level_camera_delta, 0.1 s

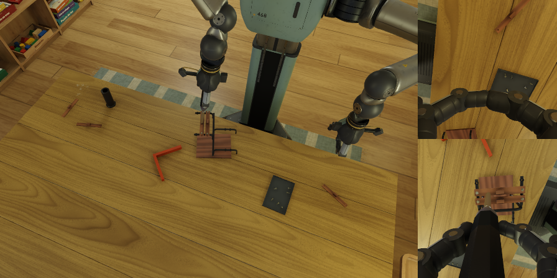R -13 787 658, -12 99 -1, 1 1 100, 21, tips 0 -22 144, 23 78 145, 0 17 145, -23 78 145. L 454 878 521, 0 100 0, -20 0 -98, 0, tips 0 7 128, 23 -81 144, 0 -4 130, -23 -80 144. Base. Camera 1143, 0 85 53, 100 0 0

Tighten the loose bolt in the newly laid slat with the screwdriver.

R487503477499500489484t500519493i500501499m500471485r500500500 L501500500t500499499i500500500m500504497r500499500 B500500500
